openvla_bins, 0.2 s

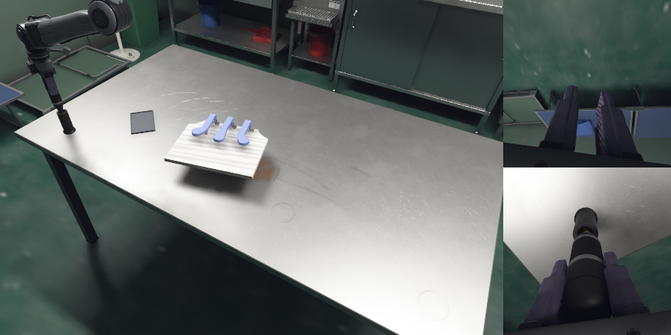R -735 -289 1344, -4 75 66, 64 53 -56, 36. L -1089 -192 1251, -27 44 86, -78 42 -47, 22. Base. Camera 900, 1 -74 -68

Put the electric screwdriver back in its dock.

128 134 134 128 128 128 0 128 128 128 128 128 128 58 128 128 128
